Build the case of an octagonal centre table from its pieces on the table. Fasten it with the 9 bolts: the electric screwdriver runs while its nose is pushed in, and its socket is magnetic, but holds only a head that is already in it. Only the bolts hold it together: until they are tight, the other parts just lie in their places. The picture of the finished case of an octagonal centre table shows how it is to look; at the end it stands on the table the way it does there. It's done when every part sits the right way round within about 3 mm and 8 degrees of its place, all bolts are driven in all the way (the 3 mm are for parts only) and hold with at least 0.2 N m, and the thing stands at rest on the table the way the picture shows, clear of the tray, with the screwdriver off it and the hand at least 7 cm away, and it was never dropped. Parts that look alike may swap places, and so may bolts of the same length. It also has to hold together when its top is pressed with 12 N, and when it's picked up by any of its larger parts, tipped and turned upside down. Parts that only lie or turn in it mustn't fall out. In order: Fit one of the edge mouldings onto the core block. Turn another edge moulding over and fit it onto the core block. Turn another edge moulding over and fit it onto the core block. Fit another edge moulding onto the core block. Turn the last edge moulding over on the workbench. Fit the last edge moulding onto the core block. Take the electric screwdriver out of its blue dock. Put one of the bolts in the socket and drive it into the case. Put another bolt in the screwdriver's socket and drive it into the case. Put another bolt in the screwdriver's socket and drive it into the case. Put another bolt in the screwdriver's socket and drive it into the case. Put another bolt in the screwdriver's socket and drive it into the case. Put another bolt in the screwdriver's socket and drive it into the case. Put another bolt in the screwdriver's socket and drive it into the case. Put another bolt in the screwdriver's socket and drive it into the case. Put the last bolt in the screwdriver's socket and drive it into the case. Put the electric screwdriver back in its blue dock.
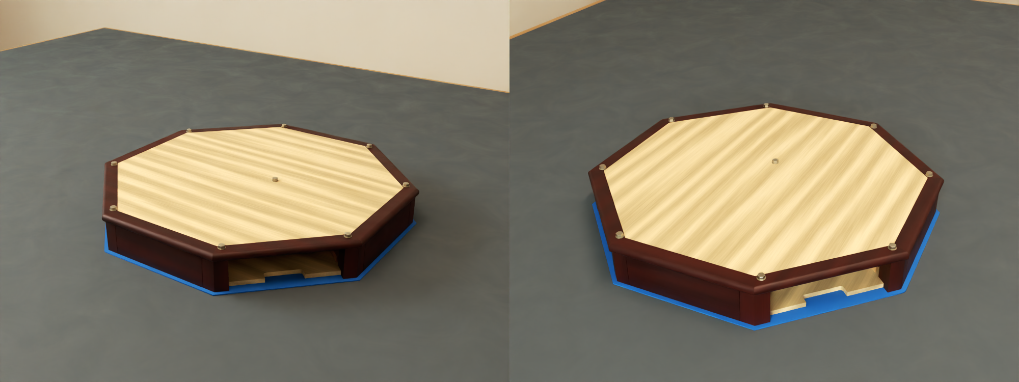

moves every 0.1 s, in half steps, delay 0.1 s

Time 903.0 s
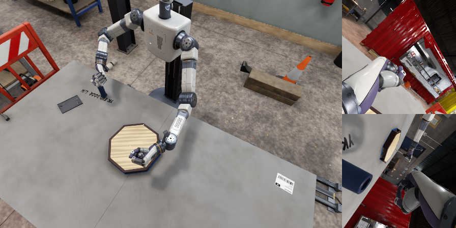C557 R384716437444519420582499443000t518539606i519551608m507545563r490543556l478542551e377716569 L454701317400494507506514599000t536435602i519465572m505466571r491471567l479472567e534719414

hold
Lr498488487
Lt498495497
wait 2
Ll498488479
Li503492483r499487488
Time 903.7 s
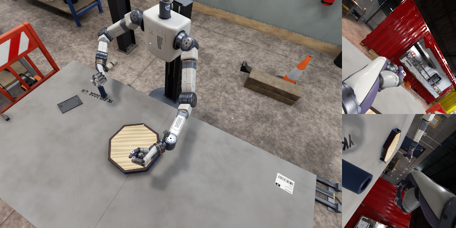C557 R384716437444519420582499443000t518539606i519551608m507545563r490543556l478542551e377716569 L454701317400494507506514599000t536435602i519465572m505466571r491471567l479472567e534719414

hold
hold
hold
Ll499487479
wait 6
Ll499487479
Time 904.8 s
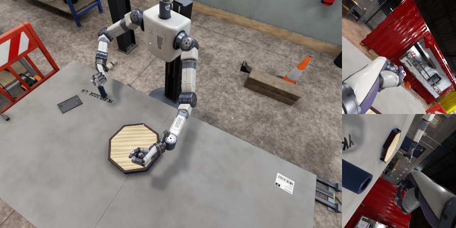C557 R384716437444519420582499443000t518539606i519551608m507545563r490543556l478542551e377716569 L454701317400494507506514599000t536435602i520465572m505466571r491471567l479472567e534719414

Li502492482
hold
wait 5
Lr498487488
hold
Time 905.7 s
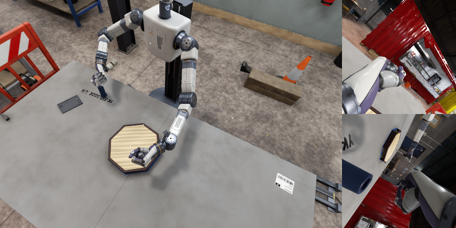C557 R384716437444519420582499443000t518539606i519551608m507545563r490543556l478542551e377716569 L454701317400494507506514599000t536435602i520465572m505466571r491471567l479472567e534719414

hold
hold
hold
hold
Li502492483
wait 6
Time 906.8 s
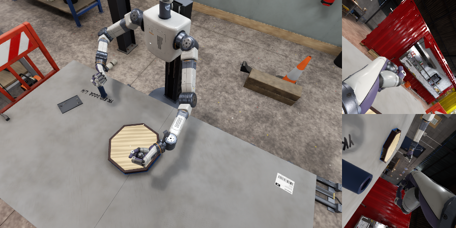C557 R384716437444519420582499443000t518539606i519551608m507545563r490543556l478542551e377716569 L454701317400494507506514599000t536435602i520465572m505466571r491471567l479472567e534719414

Ll498488479
Lt498496498
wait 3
Lt498495497l499487479
hold
hold
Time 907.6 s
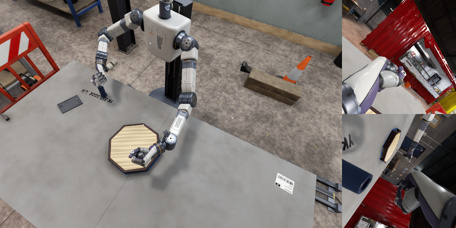C557 R384716437444519420582499443000t518539606i519551608m507545563r490543556l478542551e377716569 L454701317400494507506514599000t537435602i520465572m505466571r491471567l479472567e534719414

hold
hold
hold
hold
hold
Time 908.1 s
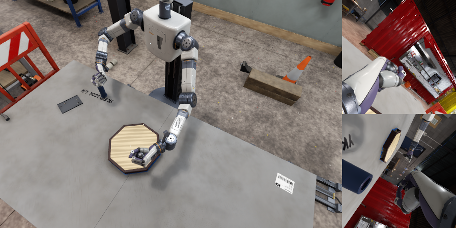C557 R384716437444519420582499443000t518539606i519551608m507545563r490543556l478542551e377716569 L454701317400494507506514599000t537435602i520465572m505466571r491471567l479472567e534719414

L500500500
L500502500
L500504500t497495497
L503504499
L503504499
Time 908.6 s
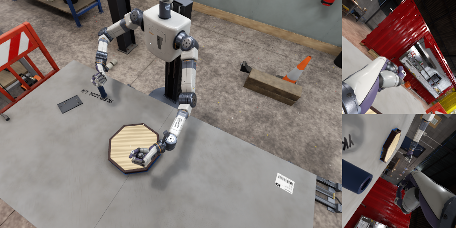C557 R384716437444519420582499443000t518539606i519551608m507545563r490543556l478542551e377716569 L454702317400494507506514599000t537435602i520465572m505466571r491471567l479472567e534719414

L502504501
L499504502
hold
hold
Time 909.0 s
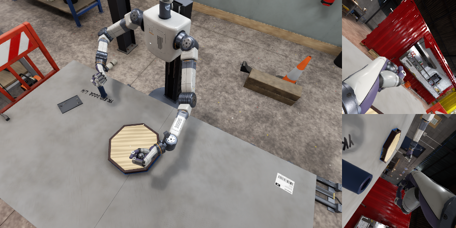C557 R384716437444519420582499443000t518539606i519551608m507545563r490543556l478542551e377716569 L455703317400495507506515599000t536435602i520465572m505466571r491471567l479472567e534719414

L500502500
Lr499487488
Ll499487479
hold
hold
hold
hold
hold
hold
hold
hold
hold
Li501492483
hold
hold
Lt498495498
hold
hold
Li502492483r498487489
hold
hold
hold
Lt497495496
Lr498487488
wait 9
Lt498495498
hold
hold
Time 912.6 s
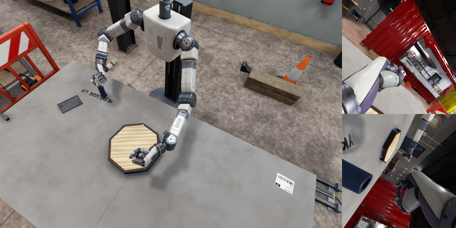C557 R384716437444519420582499443000t518539606i519551608m507545563r490543556l478542551e377716569 L454703317400495507506515599000t536435602i519465572m505466571r491471568l479472567e534719414

Li503492483
hold
hold
Lm500489483r499488487
hold
hold
Lm500489484l498488480
Li502492483
hold
Lr498487488
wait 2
L500500500
L500496500l499487479e507494497
Lt498494496
hold
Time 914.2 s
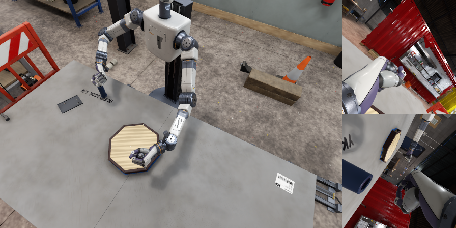C557 R384716437444519420582499443000t518539606i519551608m507545563r490543556l478542551e377716569 L454703317400495507507515599000t537435602i520465572m506466571r491471567l479472567e534719414

L500500500
L500502500
hold
Lm499489484
hold
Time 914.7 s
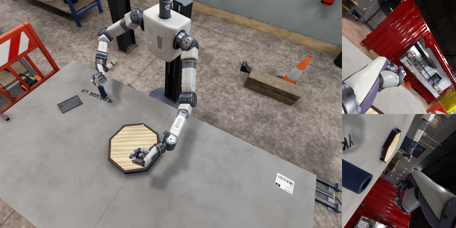C557 R384716437444519420582499443000t518539606i519551608m507545563r490543556l478542551e377716569 L454703317400495507506515599000t537435602i520465572m505466571r491471567l479472567e534719414

hold
hold
hold
Lt497495497i501492483
hold
hold
hold
Lm500489485
hold
Li502492483
hold
hold
Lt497495498
hold
hold
hold
hold
hold
hold
hold
hold
hold
Lt498494496
Lr499487489
hold
Lm500489485
Li503492483
hold
hold
Lr498487488
hold
hold
hold
Li502492483
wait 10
Lr498488488
hold
Lm500489484
L501498498
L501496498
Li501492482
L501498498
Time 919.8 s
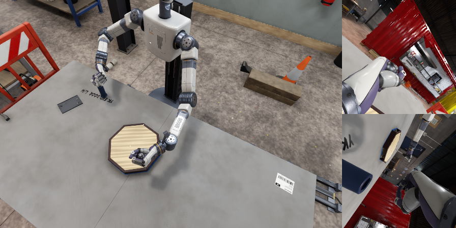C557 R384716437444519420582499443000t518539606i519551608m507545563r490543556l478542551e377716569 L454703317400495507506514599000t537435602i520465572m506466571r491471567l479472567e534719414

L501500498t497495497
L500502500r499487488
L500502500
hold
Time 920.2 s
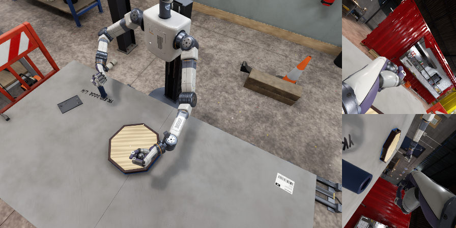C557 R384716437444519420582499443000t518539606i519551608m507545563r490543556l478542551e377716569 L455703317400495507506514599000t536435602i519465572m506466571r491471567l479472567e534719414

hold
Li502492483
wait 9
Lt498496498
hold
hold
hold
Ll498488480
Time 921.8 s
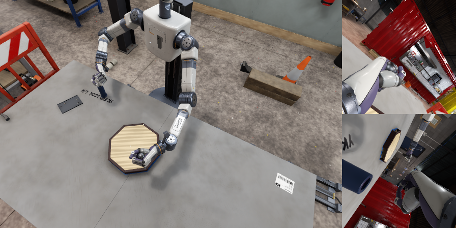C557 R384716437444519420582499443000t518539606i519551608m507545563r490543556l478542551e377716569 L454703317400495507506514599000t537435602i520465572m506466571r491471567l479472567e534719414

hold
Li503492483
Lr498488488
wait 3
Ll499487480
Rt500504499
Lt498495497i502492483
Lm499489485l499487479
hold
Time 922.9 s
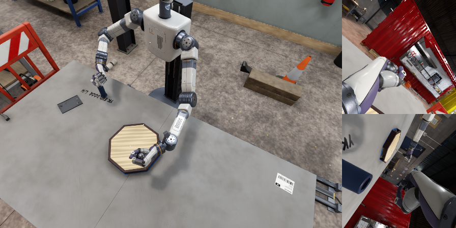C557 R384716437444519420582499443000t517539606i519551608m507545563r490543556l478542551e377716569 L454703317400495507506514599000t536435602i519465572m505466571r491471567l479472567e534719414

hold
hold
hold
Lt497495497
hold
hold
hold
hold
hold
Lm500489484
hold
Li501492482l498488479
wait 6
Lr499487488
Li502492483l499487479
hold
L500498500
Rt501504498 L500496500
hold
hold
L499500502
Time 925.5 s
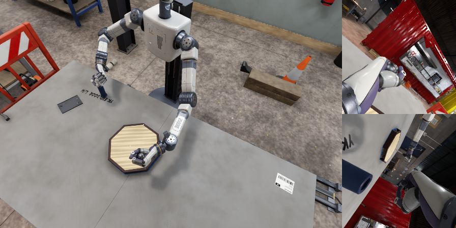C557 R384716437444519420582499443000t518539606i519551608m507545563r490543556l478542551e377716569 L454703317400495507506514599000t536435602i519465572m505466571r492471567l479472567e534719414

L499502502
hold
hold
hold
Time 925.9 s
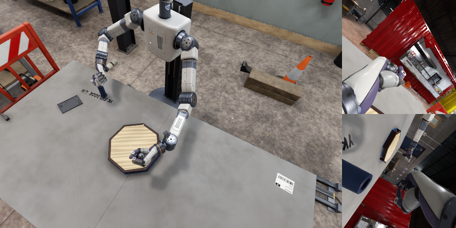C557 R384716437444519420582499443000t518539606i519551608m507545563r490543556l478542551e377716569 L454703317400495507506515599000t536435602i519465572m505466571r492471567l479472567e534719414

Lr498487488l499487479
L500502500
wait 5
Lm500489485
Lt497494497
hold
Li503492483
hold
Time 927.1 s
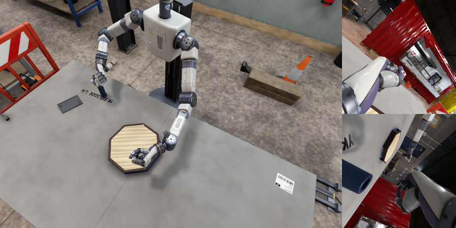C557 R384716437444519420582499443000t518539606i519551608m507545563r490543556l478542551e377716569 L454703317400495507506515599000t537435602i520465572m506466571r491471567l479472567e534719414

hold
hold
hold
hold
hold
Lt498495497i502492483
hold
hold
hold
Lm500489484
hold
hold
hold
hold
hold
Ll498488479
hold
hold
hold
hold
hold
Ll499487479
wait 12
L501500498t497495497
L501498498
Rt500504498 L501496498
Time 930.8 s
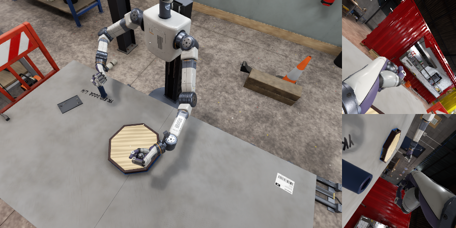C557 R384716437444519420582499443000t518539606i519551608m507545563r490543556l478542551e377716569 L454703317400495507506515599000t537435602i520465572m506466571r491471567l479472567e534719414

L501498498
L503500499
L502502501i501492483
L500504500
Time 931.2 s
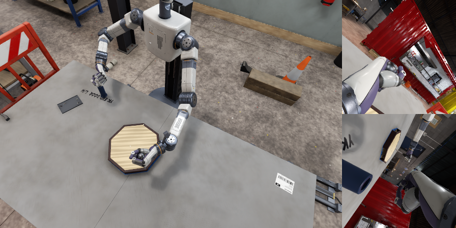C557 R384716437444519420582499443000t517539606i519551608m507545563r490543556l478542551e377716569 L455703317400495507506514599000t536435602i520465572m506466571r491471567l479472567e534719414

hold
hold
hold
Li502492483
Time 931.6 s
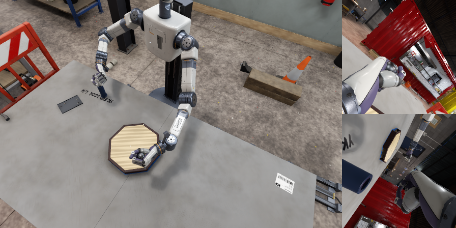C557 R384716437444519420582499443000t517539606i519551608m507545563r490543556l478542551e377716569 L455703317400495507506514599000t536435602i519465572m506466571r491471567l479472567e534719414

hold
hold
hold
hold
hold
hold
Lm499489485
hold
hold
hold
hold
hold
hold
Lt498495498
hold
Lm500489484
hold
Li503492483
hold
Lt497495496
hold
hold
Lt498495497
Li502492483
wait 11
Lt497495498
hold
hold
hold
Li501492483
hold
Lm500489484
hold
hold
Li502492483
L501502498
L501498498
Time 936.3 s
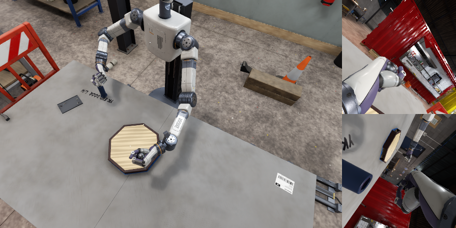C557 R384716437444519420582499443000t517539606i519551608m507545563r490543556l478542551e377716569 L454703317400495507506514599000t536435602i519465572m505466571r491471567l479472567e534719414

hold
L498498499t497494496
L498500499
L498504499
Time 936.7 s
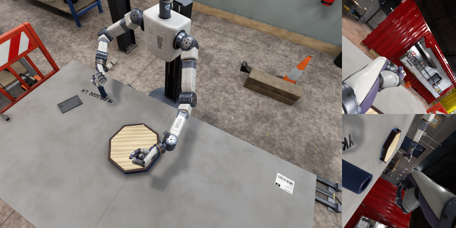C557 R384716437444519420582499443000t517539606i519551608m507545563r490543556l478542551e377716569 L454703316400495507506514599000t536435602i519465572m505466571r491471567l479472567e534718414

hold
hold
L500504500t498495497
hold
hold
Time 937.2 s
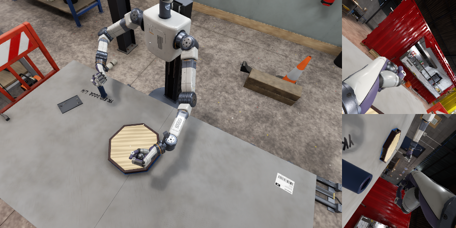C557 R384716437444519420582499443000t517539606i519551608m507545563r490543556l478542551e377716569 L454703316400495507506514599000t536435601i519465572m505466571r491471567l479472567e534718414

hold
hold
hold
Lr499487488
hold
hold
hold
hold
Li503492483
hold
hold
hold
hold
Li502492483
Lr498487488
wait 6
Ri501496497
hold
hold
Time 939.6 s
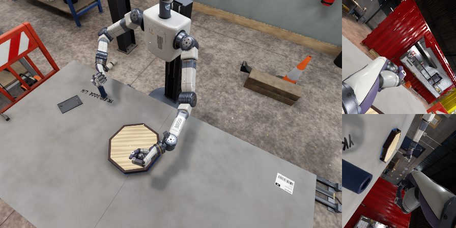C557 R384716437444519420582499443000t517539606i519551608m507545563r490543556l478542551e377716569 L454703316400495507506514599000t537435601i520465572m506466571r491471567l479472567e534718414

Lm500489485
hold
hold
hold
hold
hold
Li501492483
hold
hold
hold
hold
hold
hold
Li502492483
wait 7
L500502500
L500500500m499489484
Rt501504498 L502496501
L503496502
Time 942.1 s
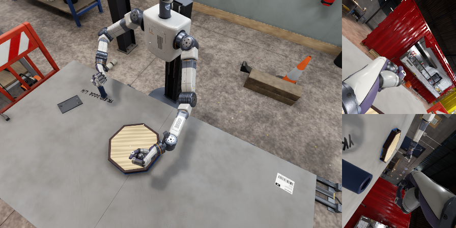C557 R384716437444519420582499443000t518539606i519551608m507545563r490543556l478542551e377716569 L454703316400495507506514599000t536435601i520465572m505466571r491471567l479472567e534718414

L503498502
L503502502
hold
L500504500
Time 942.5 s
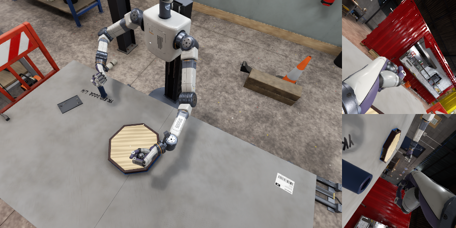C557 R384716437444519420582499443000t518539606i519551608m507545563r490543556l478542551e377716569 L455703317400495507506515599000t536435601i520465572m505466571r491471567l479472567e534719414

L500504500m500489484
hold
hold
hold
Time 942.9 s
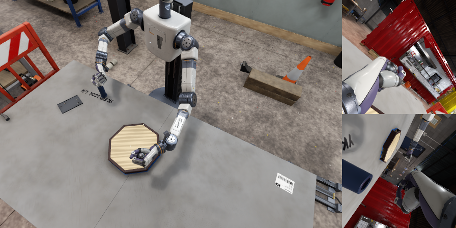C557 R384716437444519420582499443000t518539606i519551608m507545563r490543556l478542551e377716569 L455703317400495507506515599000t536435601i520465572m505466571r491471567l479472567e534719414

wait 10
Li503492483
hold
hold
hold
Li502492483
hold
Lm500489484
hold
hold
Ll498488479
hold
hold
hold
hold
Ll499487479
hold
hold
hold
hold
Lr498487488
hold
hold
hold
hold
hold
Ri501496498
Li501492483
hold
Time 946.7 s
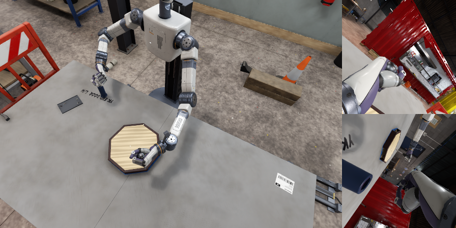C557 R384716437444519420582499443000t518539606i520551608m507545563r490543556l478542551e377716569 L455703317400495507506515599000t537435601i520465572m506466571r491471567l479472567e534719414

hold
hold
hold
Li502492483
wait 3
L500500500t498494497
L500498500
L500496500
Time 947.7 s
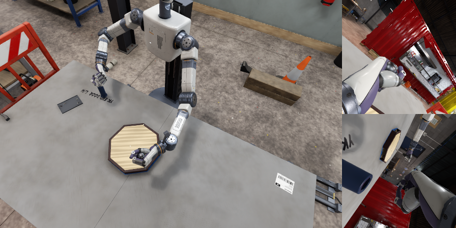C557 R384716437444519420582499443000t518539606i520551608m507545563r490543556l478542551e377716569 L455703317400495507506515599000t536435602i519465572m506466571r491471567l479472567e534719414

L501494498
hold
L500494500
hold
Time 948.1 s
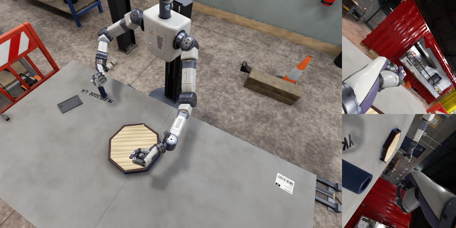C557 R384716437444519420582499443000t518539606i520551608m507545563r490543556l478542551e377716569 L455703317400495507506514599000t537435602i519465572m505466571r491471567l479472567e534719414

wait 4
Lt497495497
hold
hold
hold
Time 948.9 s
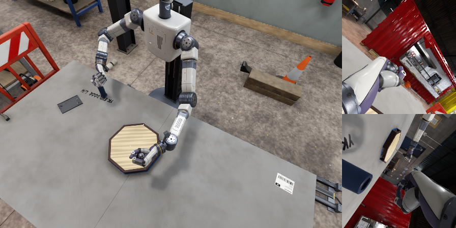C557 R384716437444519420582499443000t518539606i520551608m507545563r490543556l478542551e377716569 L455702317400494507506514599000t536435602i519465572m505466571r491471567l479472567e534719414

hold
hold
hold
hold
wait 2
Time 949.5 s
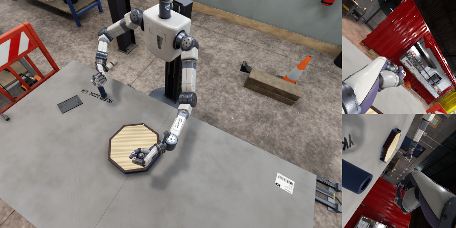C557 R384716437444519420582499443000t518539606i520551608m507545563r490543556l478542551e377716569 L455702317400494507506514599000t536435602i519465572m505466571r491471567l479472567e534719414

Li503492483r499487488
hold
hold
hold
hold
Lt498495497m500489485
Li502492483
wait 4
Ri500496497
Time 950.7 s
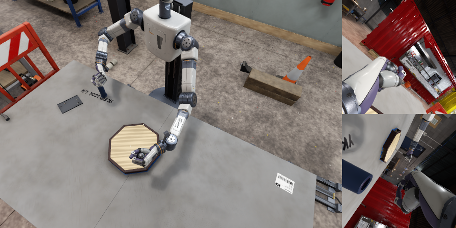C557 R384716437444519420582499443000t518539606i520551608m507545563r490543556l478542551e377716569 L455702317400494507506514599000t537435602i520465572m506466571r491471567l479472567e534719414

hold
hold
hold
hold
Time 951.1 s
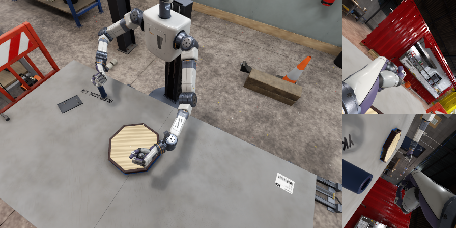C557 R384716437444519420582499443000t518539606i519551608m507545563r490543556l478542551e377716569 L455702317400494507506514599000t537435602i520465572m506466571r491471567l479472567e534719414

Lr498487488
hold
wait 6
Lt497495497
hold
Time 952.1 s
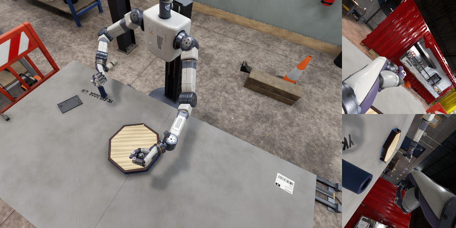C557 R384716437444519420582499443000t518539606i519551608m507545563r490543556l478542551e377716569 L455702317400494507506514599000t537435602i520465572m506466571r491471567l479472567e534719414

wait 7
Lm499489484
hold
hold
hold
Li501492483m500489484
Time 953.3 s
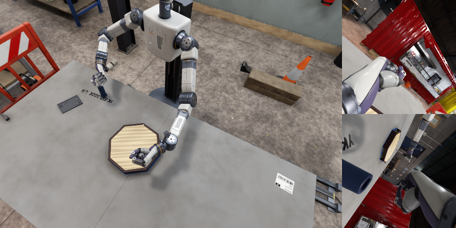C557 R384716437444519420582499443000t518539606i519551608m507545563r490543556l478542551e377716569 L455702317400494507506514599000t536435602i520465572m505466571r491471567l479472567e534719414

hold
hold
hold
Li502492483
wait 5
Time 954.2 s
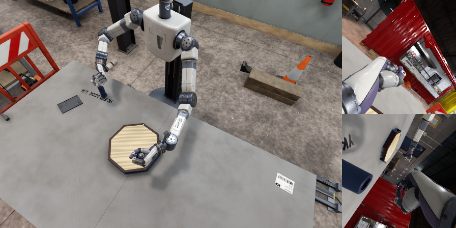C557 R384716437444519420582499443000t518539606i519551608m507545563r490543556l478542551e377716569 L455702317400494507506514599000t536435602i519465572m505466571r491471567l479472567e534719414

hold
hold
hold
hold
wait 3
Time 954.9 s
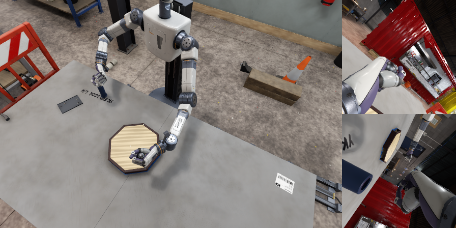C557 R384716437444519420582499443000t518539606i519551608m507545563r490543556l478542551e377716569 L455702317400494507506514599000t536435602i519465572m505466571r491471567l479472567e534719414

Lm501489484
Li503492483
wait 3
Lm500489484
hold
hold
Li502492483
L497498501m499489484
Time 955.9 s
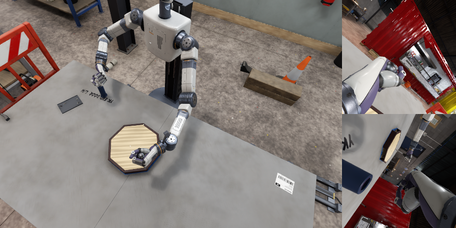C557 R384716437444519420582499443000t518539606i519551608m507545563r490543556l478542551e377716569 L455702317400494507506514599000t536435602i520465572m506466571r491471567l479472567e534719414

L496500502
L496500502l499488478
L497500501t498496498
L499502502
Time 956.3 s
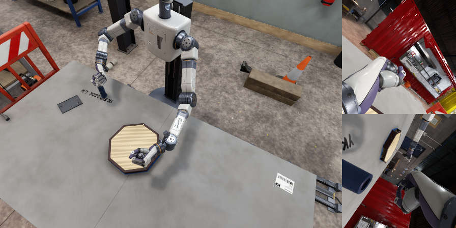C557 R384717437444519420582499443000t518539606i519551608m507545563r490543556l478542551e377716569 L454703317400494507506514599000t536435602i520465572m505466571r491471567l479472567e534719414

L499504502
hold
hold
hold
hold
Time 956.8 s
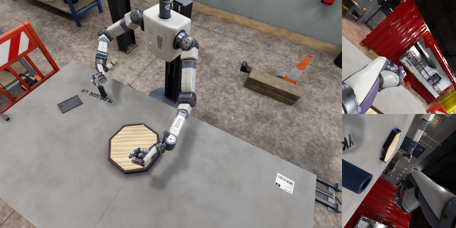C557 R384716437444519420582499443000t518539606i519551608m507545563r490543556l478542551e377716569 L454703317400495507506515599000t537435602i520465572m505466571r491471567l479472566e534719414

Lm500489484
Lr499487488
Lt497495497
Ll499487479
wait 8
Lr498487488
hold
hold
Rt500504497
hold
hold
hold
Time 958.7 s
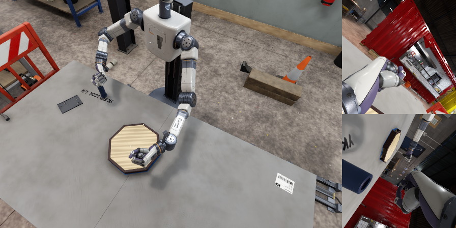C557 R384716437444519420582499443000t518539606i519551608m507545563r490543556l478542551e377716569 L454703317400495507506515599000t536435602i520465572m505466571r491471567l479472567e534719414

hold
hold
hold
hold
Ll498488479
hold
hold
Lt498495497
Ll499487479
hold
Li501492483
hold
hold
Li502492483
hold
hold
hold
Lm500489485
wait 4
Ll499487479
hold
hold
L501502498
L503498499
L503496499
Lt497494497
L500494500
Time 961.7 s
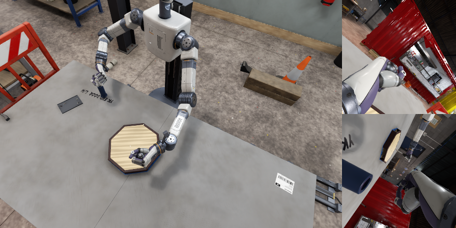C557 R384717437444519420582499443000t518539606i519551608m507545563r490543556l478542551e377716569 L454703317400495507506514599000t537435602i520465572m506466571r491471567l479472567e534719414

L500498500
L499502502
hold
hold
